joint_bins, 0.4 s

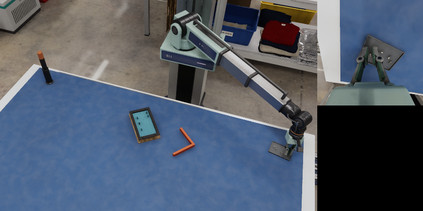R joints -58 84 184 184 -6 -77 -137, 517 706 19, 15 4 -99, 29 -96 1, 11. Torso joints 605. Base. Camera 1594 343 1390, -63 -21 -75, -33 95 1

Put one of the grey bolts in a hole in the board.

128 128 128 128 128 129 128 15 128 128 128 128
